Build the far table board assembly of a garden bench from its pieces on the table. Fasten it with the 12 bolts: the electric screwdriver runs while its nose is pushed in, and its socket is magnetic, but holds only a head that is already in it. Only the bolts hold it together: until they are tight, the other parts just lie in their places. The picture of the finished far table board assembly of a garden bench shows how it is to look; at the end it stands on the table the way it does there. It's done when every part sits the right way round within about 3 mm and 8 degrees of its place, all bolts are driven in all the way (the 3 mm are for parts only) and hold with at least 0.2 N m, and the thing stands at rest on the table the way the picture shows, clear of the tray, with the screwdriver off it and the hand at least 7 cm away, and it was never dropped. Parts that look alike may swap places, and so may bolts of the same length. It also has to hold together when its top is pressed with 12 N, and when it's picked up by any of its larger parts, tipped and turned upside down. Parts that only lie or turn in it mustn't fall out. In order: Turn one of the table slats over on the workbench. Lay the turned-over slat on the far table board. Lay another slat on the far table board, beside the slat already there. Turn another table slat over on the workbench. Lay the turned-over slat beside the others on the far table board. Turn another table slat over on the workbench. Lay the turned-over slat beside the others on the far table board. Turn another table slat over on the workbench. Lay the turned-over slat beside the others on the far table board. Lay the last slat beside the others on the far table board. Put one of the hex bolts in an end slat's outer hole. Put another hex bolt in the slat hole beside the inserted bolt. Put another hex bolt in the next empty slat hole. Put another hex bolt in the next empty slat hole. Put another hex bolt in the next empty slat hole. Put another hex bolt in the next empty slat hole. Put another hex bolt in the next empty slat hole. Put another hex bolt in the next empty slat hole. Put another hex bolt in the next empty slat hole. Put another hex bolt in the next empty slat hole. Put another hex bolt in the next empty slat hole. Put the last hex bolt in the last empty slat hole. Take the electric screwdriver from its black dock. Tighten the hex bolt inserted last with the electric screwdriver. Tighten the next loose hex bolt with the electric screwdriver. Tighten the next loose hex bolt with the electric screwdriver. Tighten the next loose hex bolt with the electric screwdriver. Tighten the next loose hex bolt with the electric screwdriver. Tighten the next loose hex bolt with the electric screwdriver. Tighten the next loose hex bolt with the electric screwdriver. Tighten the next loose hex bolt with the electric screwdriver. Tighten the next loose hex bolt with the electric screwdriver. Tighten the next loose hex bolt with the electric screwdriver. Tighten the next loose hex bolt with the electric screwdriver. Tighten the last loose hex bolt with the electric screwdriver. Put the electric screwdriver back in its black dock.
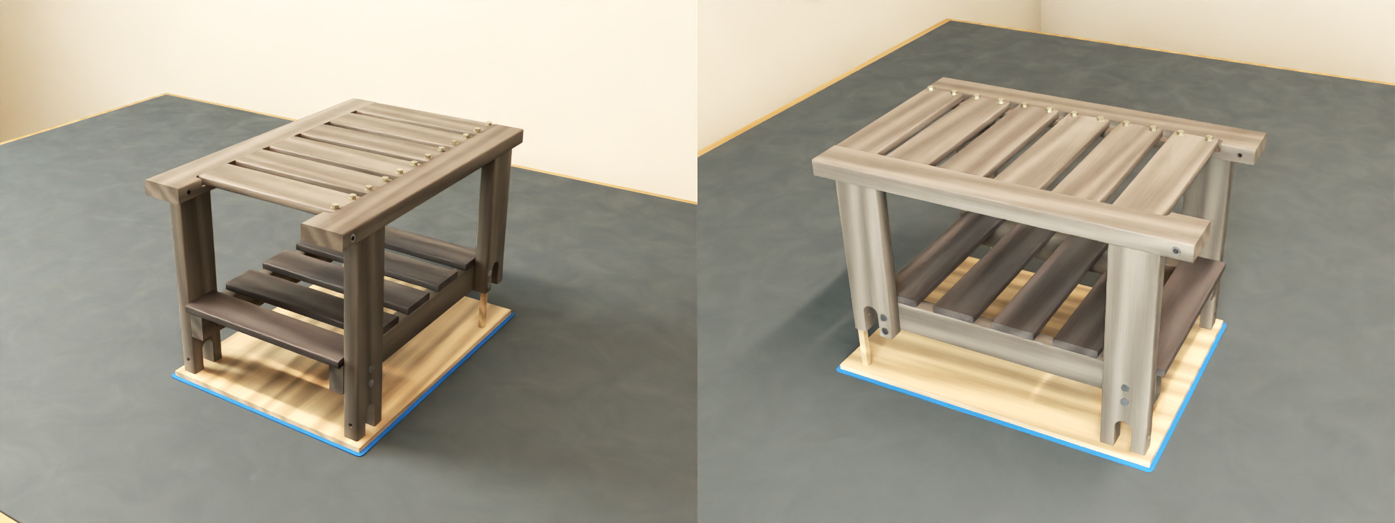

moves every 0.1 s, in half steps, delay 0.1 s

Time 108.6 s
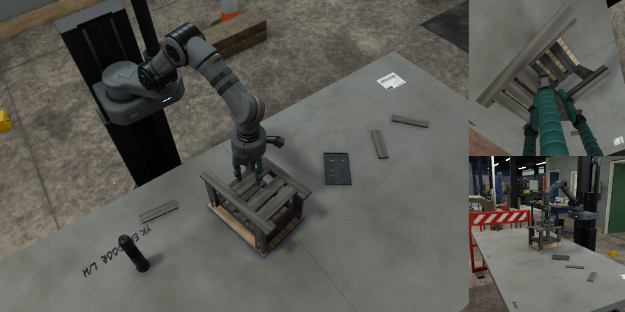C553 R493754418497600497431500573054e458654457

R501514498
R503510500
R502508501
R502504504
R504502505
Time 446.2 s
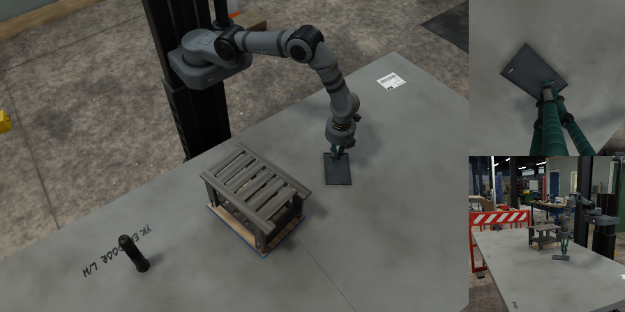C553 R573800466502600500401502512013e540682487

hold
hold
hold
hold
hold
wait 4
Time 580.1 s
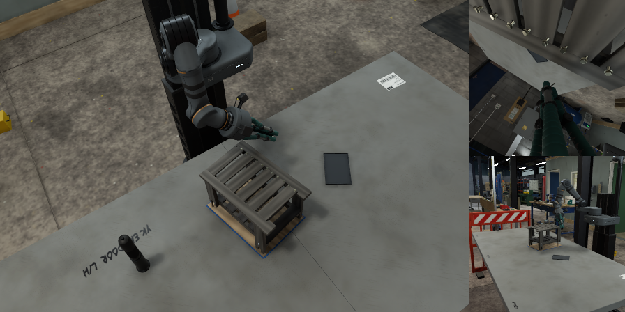C553 R509754459577560522441580489009e444656462

R402482480507496458500
R403482481506496459500
R414488484505498464500
R441504488504498475500
R471518492503498487500
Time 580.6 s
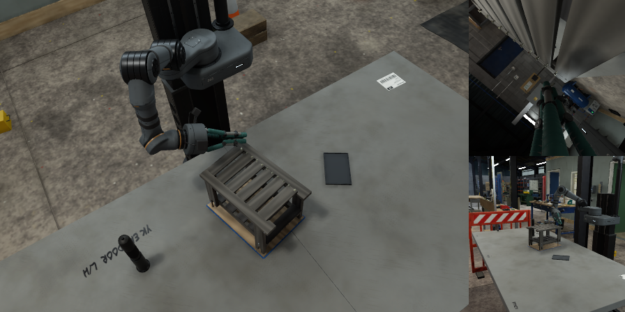C553 R484750454592529526472596492009e418673453

R490518497
R497512500501500498500
R500508500
hold
hold
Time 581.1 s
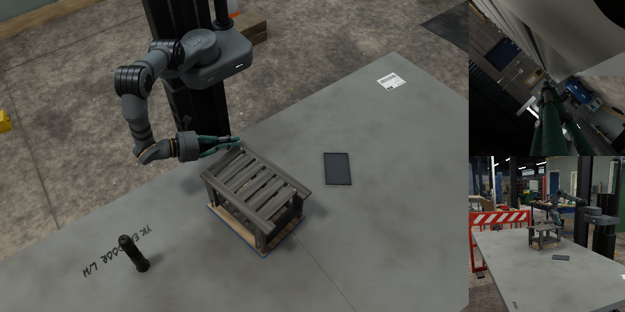C553 R482753454593525527476597492009e416678451

R500502500
hold
hold
hold
hold
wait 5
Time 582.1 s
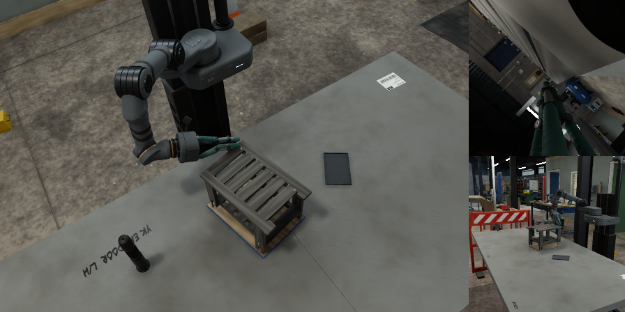C553 R482753453593526527476597492009e416678451

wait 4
R497502500
R497504500
R497504500
R500506500
R500506500
R500506500
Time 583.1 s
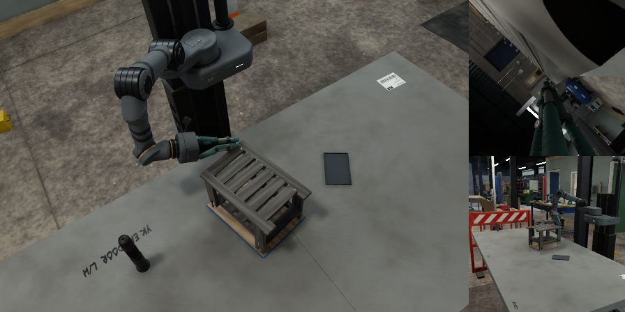C553 R481755454593525527476597493009e416679450

R500506500
R500506500
hold
hold
hold
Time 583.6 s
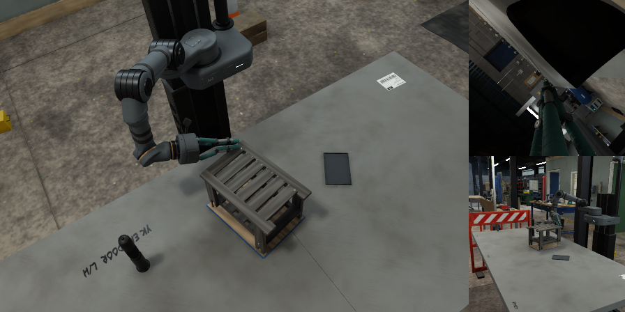C553 R481756454593526527476597492009e416680450

hold
hold
hold
hold
hold
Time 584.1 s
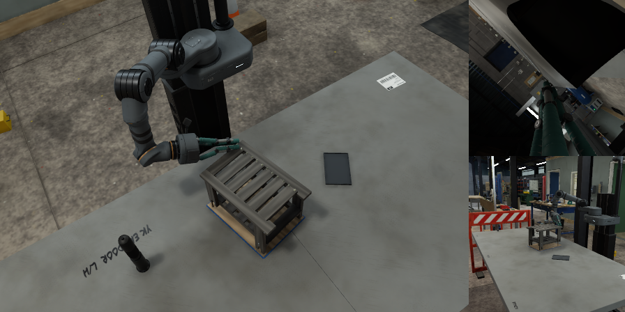C553 R481756454593526527476597492009e416680450

hold
hold
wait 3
R500500500500500500505
hold
hold
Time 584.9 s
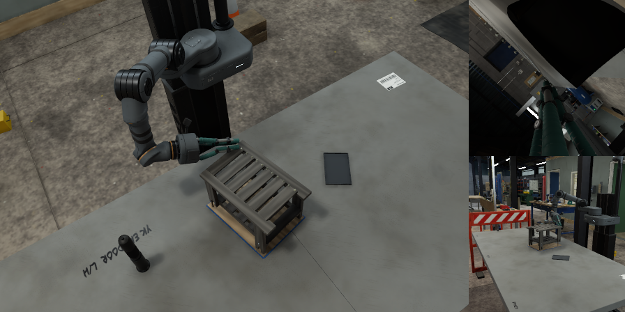C553 R481756454593526527476597492014e416680450

hold
hold
hold
hold
hold
hold
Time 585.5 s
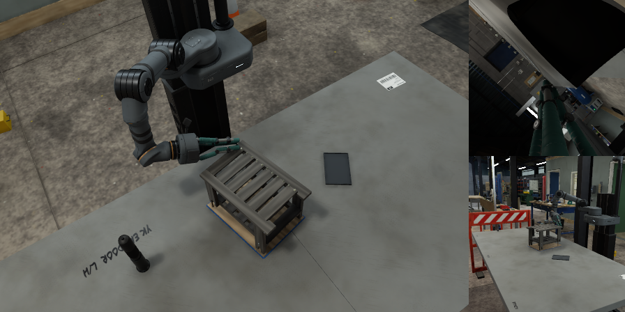C553 R481756454593526527476597492014e416680450

hold
hold
hold
hold
hold
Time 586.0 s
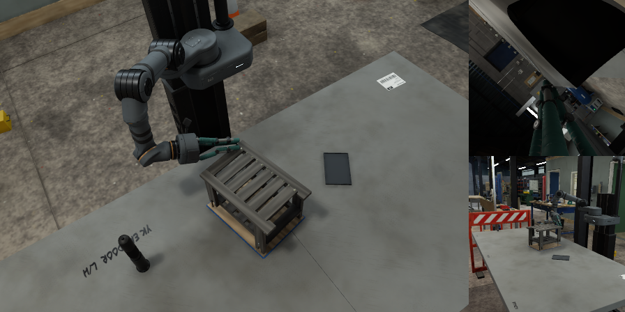C553 R481756454593526527476597492014e416680450

hold
hold
hold
hold
hold
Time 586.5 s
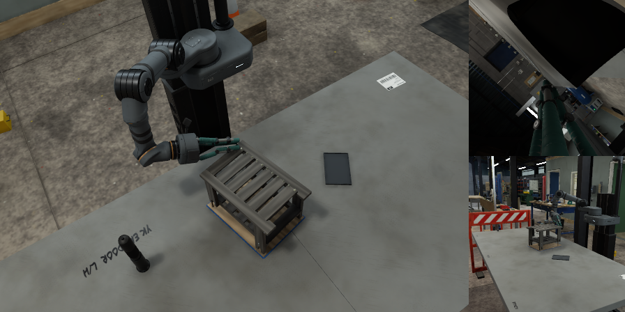C553 R481756454593526527476597492014e416680450

hold
hold
hold
hold
hold
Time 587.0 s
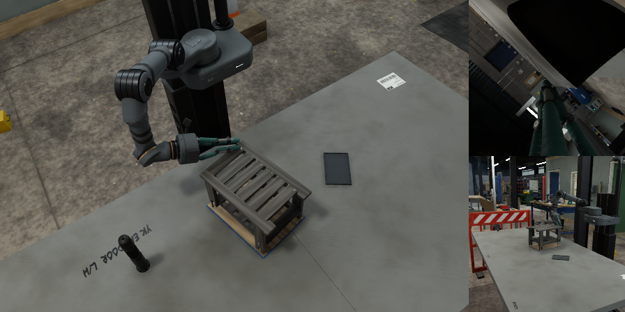C553 R481756454593526527476597492014e416680450

hold
hold
hold
hold
hold
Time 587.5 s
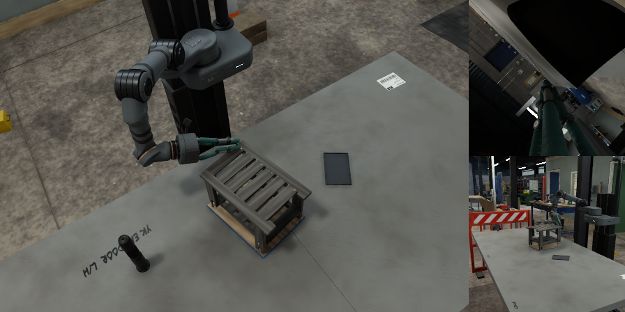C553 R481756454593526527476597492014e416680450

hold
hold
hold
hold
hold
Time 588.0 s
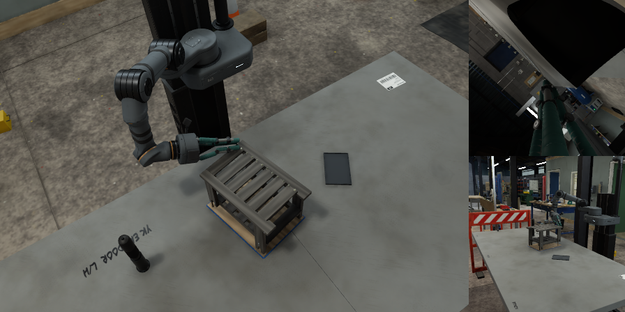C553 R481756454593526527476597492014e416680450

hold
hold
hold
hold
hold
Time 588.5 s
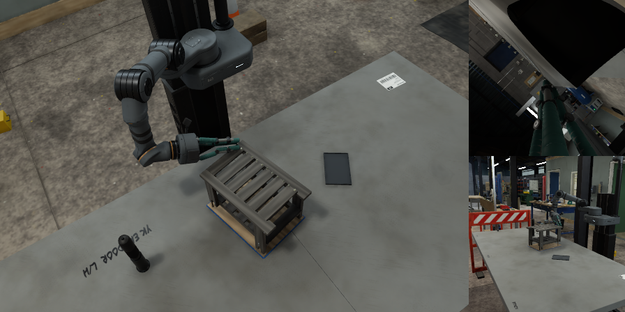C553 R481756454593526527476597492014e416680450

hold
hold
hold
hold
hold
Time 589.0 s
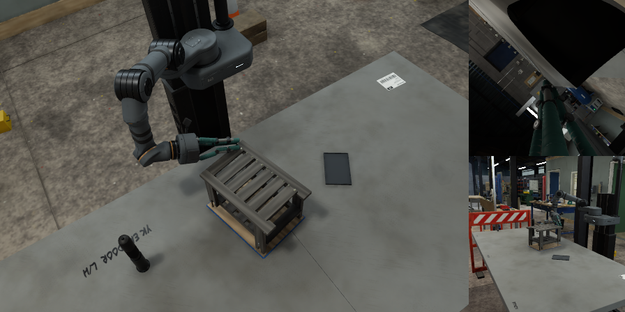C553 R481756454593526527476597492014e416680450

hold
hold
hold
R498496499
R496492499
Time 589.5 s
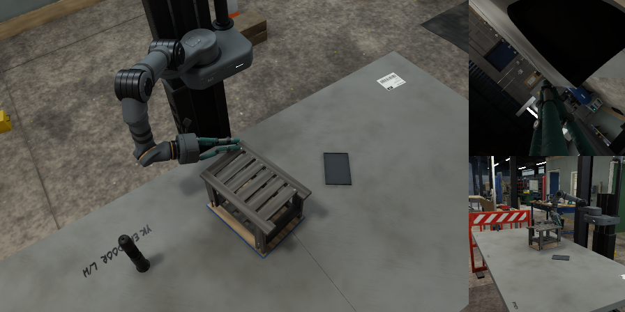C553 R481756454593526527476597492014e416680450

R492484494502500504500
R491474485503502510540
R480468467506504525540
R465466447511508539540
R454468432512512550540
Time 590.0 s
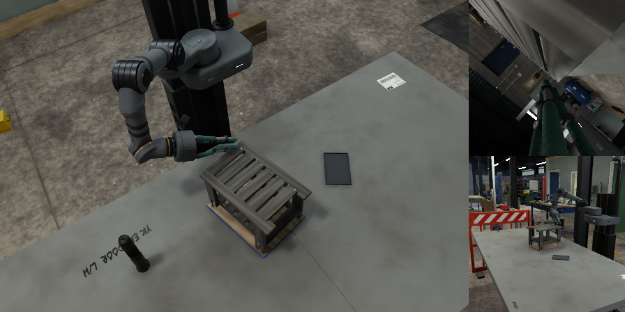C553 R478750448589537526463593497025e416667456

R451472426511516554540
R450478424511518554534
R452482425510520553500
R459488438507518543500
R470492457504514531500
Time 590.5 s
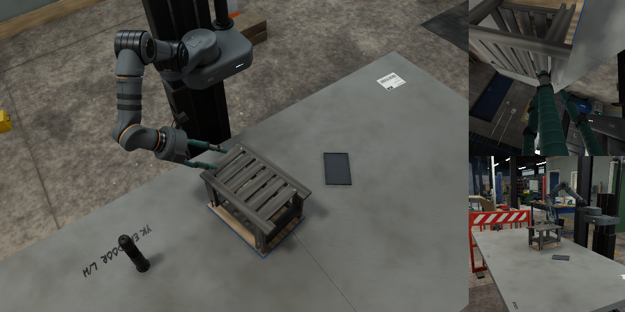C553 R464743429566573520425564514070e424655463

R483496477499508517500
R493498489
hold
R500502500500500500500
hold
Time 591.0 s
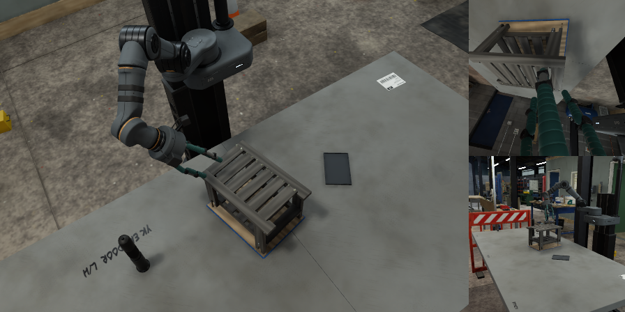C553 R461742425559579517419556518072e425654463

R502500501
B500497500
B500488500
B500474500
B500460500
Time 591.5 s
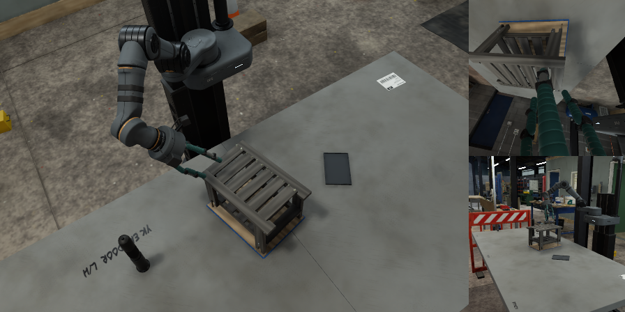C553 R459742424558580517419556518072e421654460

B500449500
B500442500
B500439500
B500441500
B500447500
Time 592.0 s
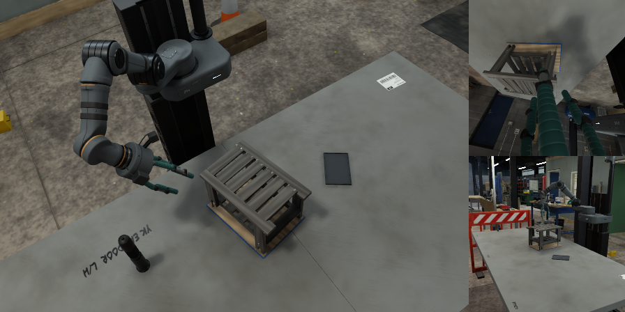C553 R434742408559579517419556519072e395654444

B500456500
B500468500
B500482500
hold
hold
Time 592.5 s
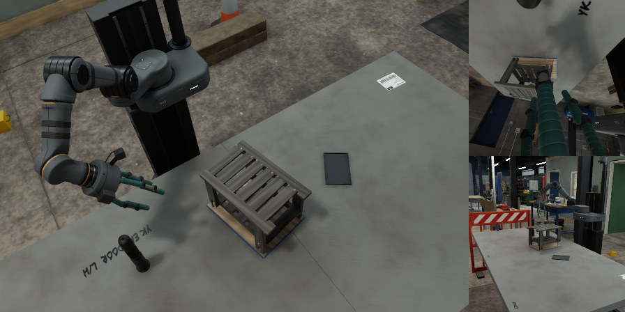C553 R418742398559579517419556519072e382654436

hold
hold
hold
hold
hold
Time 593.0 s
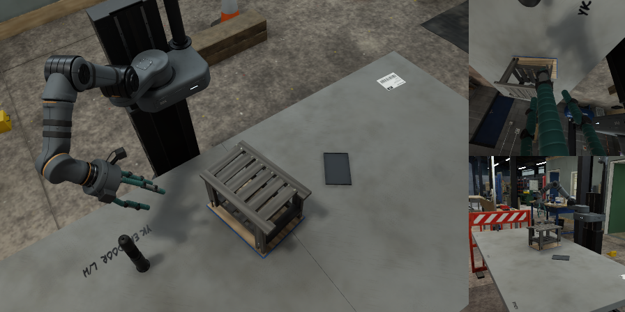C553 R419742398559579517419556519072e383654437

hold
hold
hold
hold
R493494489499504507500
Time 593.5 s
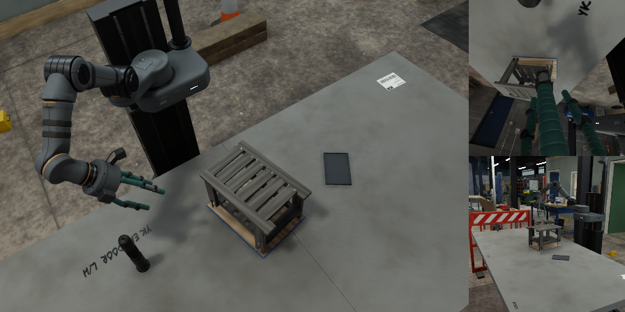C553 R419742398559579517419556518072e383654436

R483488477501508516500
R469480456502514530500
R455478437501522541500
R446484426498528549500
R441496419497532553500
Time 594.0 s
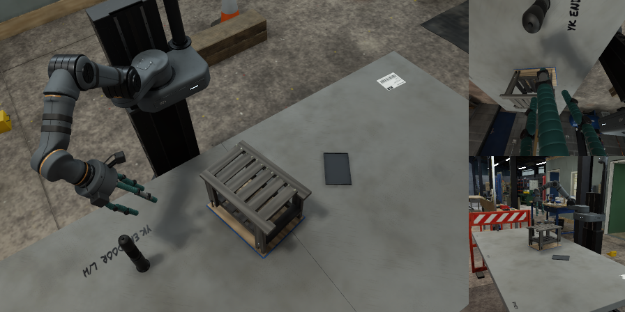C553 R411738388540591511411535530072e389653435

R443512420494532551500
R447528424491530548500
R460534444492522537500
R476534466493512522500
R487524485494506511500
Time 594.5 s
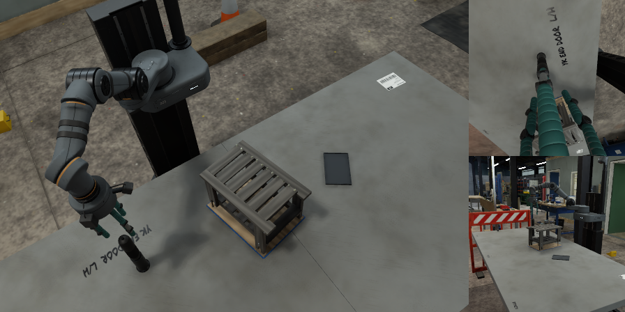C553 R398743370503600502414502552072e398660427

hold
hold
R500500500
hold
hold
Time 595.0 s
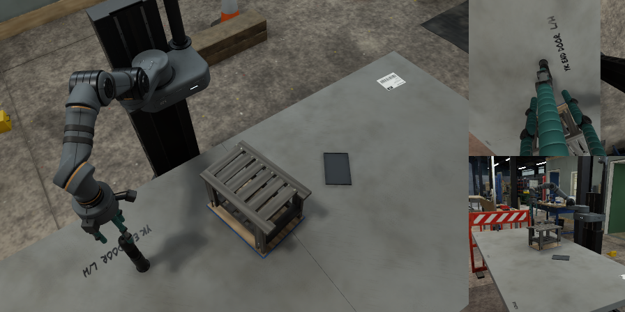C553 R397745369500600500415500553072e398660427

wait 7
R500502500
R502516501
R503534502
R503554500
R500570500502500501480
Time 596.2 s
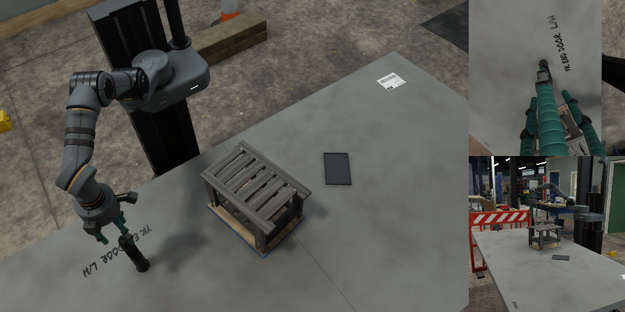C553 R398750369500600500415500553072e398661426

R500582500
R500584500
R500578500498500499500
R498568499
R498552499
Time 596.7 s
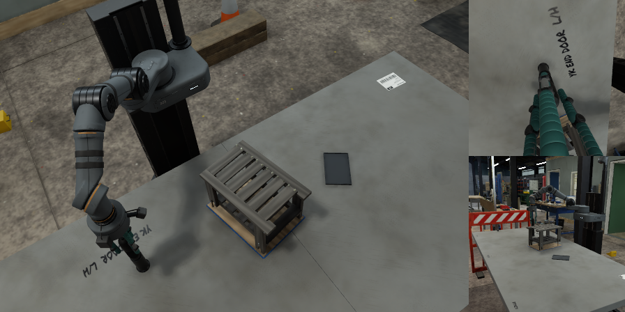C553 R398771369500600501415500553052e398670420

R500536500
R502522501
R500518500
R500512500
hold
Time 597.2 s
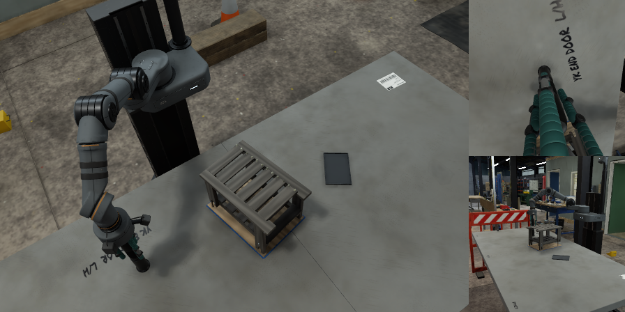C553 R397780369500600501415500553052e398673418

hold
R500498500500500500468
hold
hold
hold
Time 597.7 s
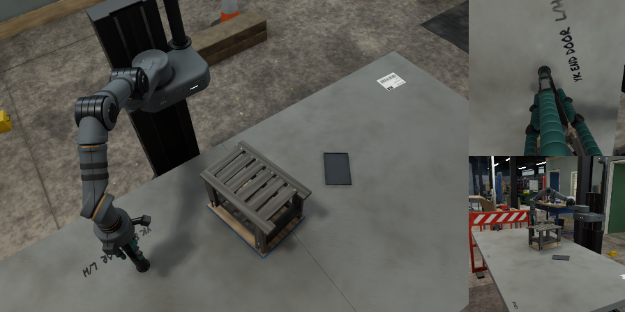C553 R397780369500600500415500553039e398673418

hold
hold
hold
hold
hold
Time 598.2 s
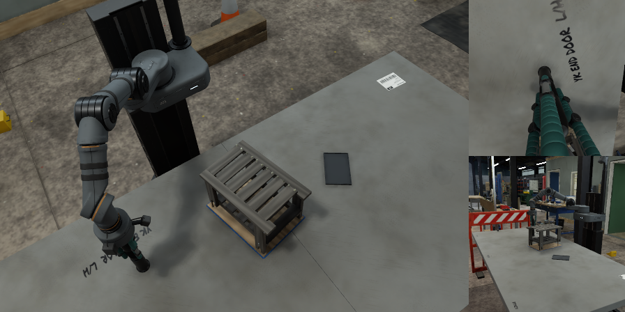C553 R397780369500600500415500553037e398673418

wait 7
R501496498
R501486498
R500472500e496474502
R500456500e494458501
R499446502e496446499
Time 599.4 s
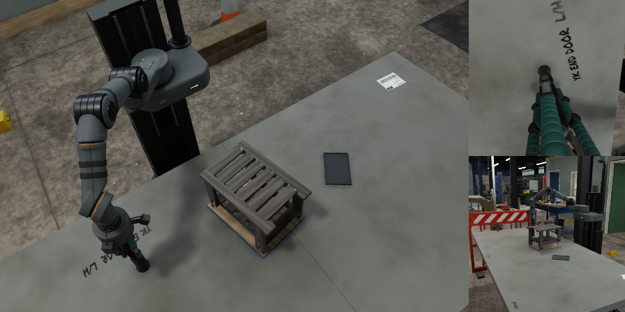C553 R398775369500600500415500553037e398669418

R499442502e497442498
R500436500e497434498
R500430500e498428496
R500426500e496422495
R500428500e493420492
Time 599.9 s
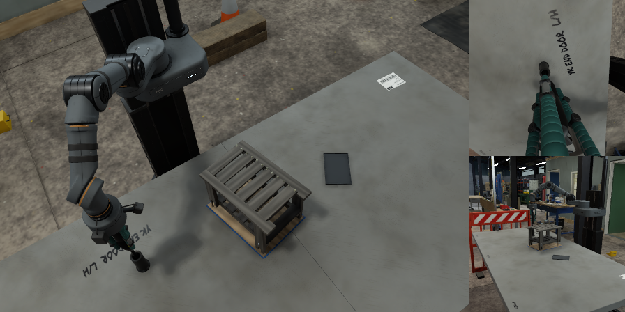C553 R397757369501600500415501553037e399653420

R502430501e491418488
R502434501e491418485
R500442500e489420481
R500450500e489426479
R501460498e489434479
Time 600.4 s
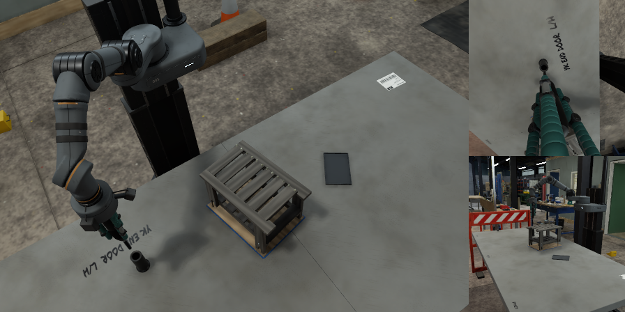C553 R397741369501600500415501553037e399638421

R501472498e489446479
R500484500e487460480
Re489474484
Re490484490
hold
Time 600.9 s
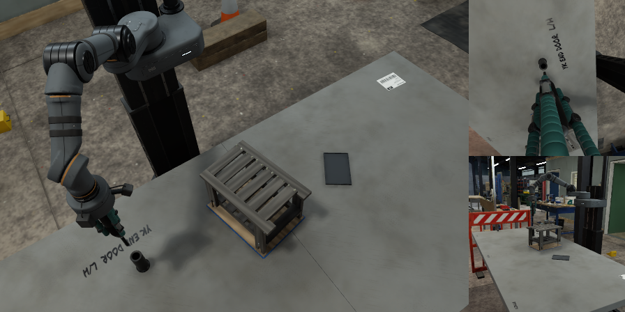C553 R397737369500600501415500553037e398631418

hold
R502496501
R503492502
R510480510500498500500
R520464523500494500500
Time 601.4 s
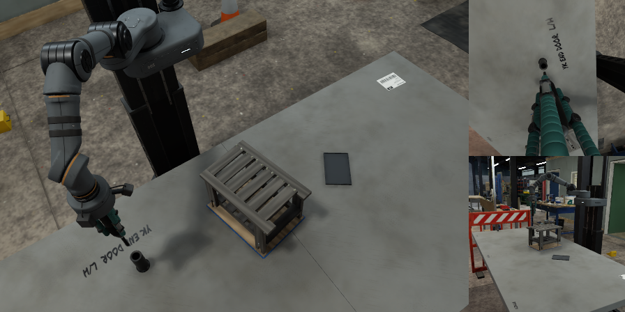C553 R398736370500600500415500552037e398630419

R539454545500490500500
R558454565500486500500
R567456577502482501500
R567460580503482500500
R568466578503482500500
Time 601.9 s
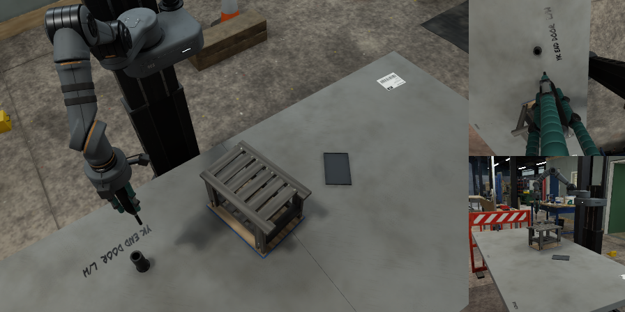C553 R413725386500600499409500541037e406613431

R564470575503484500500
R552476560503486500500
R537482541503490500500
R518490519
R504496505
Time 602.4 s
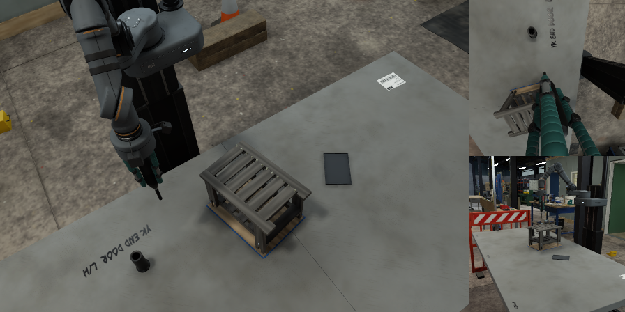C553 R425720400500600500405500530037e412606441

hold
hold
hold
R502496501 B500506500
B500518500
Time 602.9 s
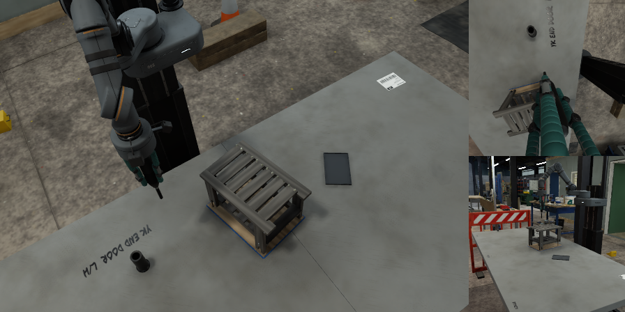C553 R425720400500600500405500531037e413606441

B500533500
B500547500
B500555500
B500557500
B500553500
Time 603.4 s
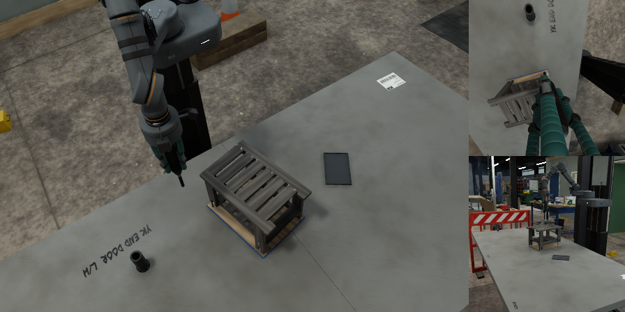C553 R446720413500600500405500531037e434606454

B500545500
B500533500
B500517500
hold
hold
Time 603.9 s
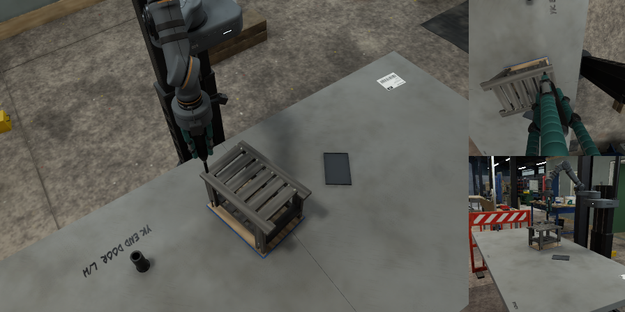C553 R459720421499600500405500531037e446606462

hold
hold
hold
hold
hold
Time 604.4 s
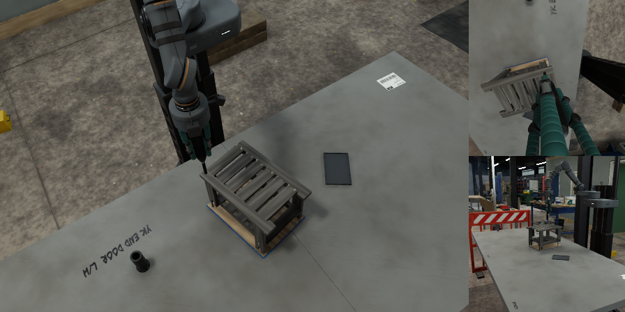C553 R459720421500600500405500531037e446606462

hold
hold
hold
R502496504
R513498515500496500500
